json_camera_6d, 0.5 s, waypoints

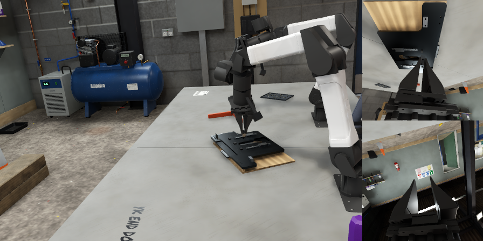R 219 -249 1534, -93 36 7, 2 24 -97, 35. L 210 35 1174, 8 82 57, -99 11 -2, 10. Camera 540, -10 -94 -32
{"right": {"position": [0.219, -0.249, 1.534], "rotation": [0.370, 0.901, 0.226, 0.016, 0.237, -0.971], "gripper": 0.035}, "left": {"position": [0.210, 0.035, 1.174], "rotation": [0.080, 0.569, -0.819, -0.994, 0.108, -0.022], "gripper": 0.010}}

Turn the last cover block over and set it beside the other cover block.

{"right": {"position": [0.236, -0.248, 1.649], "rotation": [0.518, 0.855, -0.026, -0.331, 0.173, -0.928], "gripper": 0.035}, "left": {"position": [0.195, 0.096, 1.132], "rotation": [0.247, 0.305, -0.920, -0.963, 0.178, -0.200], "gripper": 0.006}}
